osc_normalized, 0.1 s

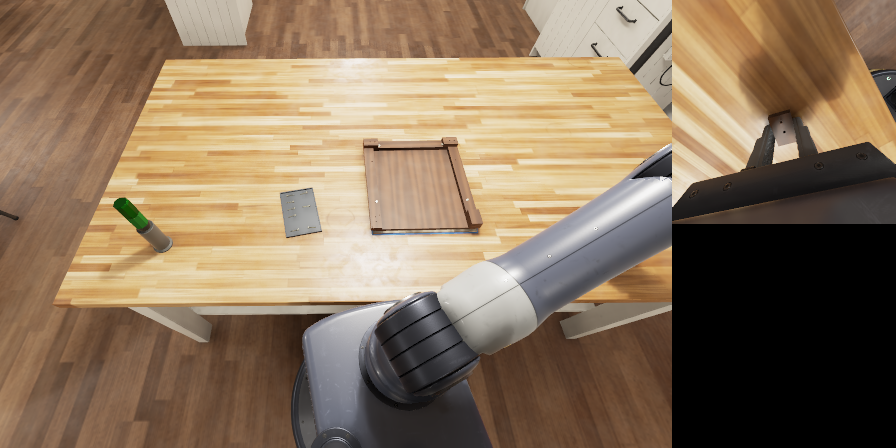R 203 -590 774, 0 0 -100, -83 56 0, 28. Base. Camera 6 136 1481, 50 -11 -86, -22 -98 0

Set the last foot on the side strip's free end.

[0.002, 0.003, 0.022, 0.000, 0.000, 0.000, 0.68, 0.000, 0.000, 0.000]
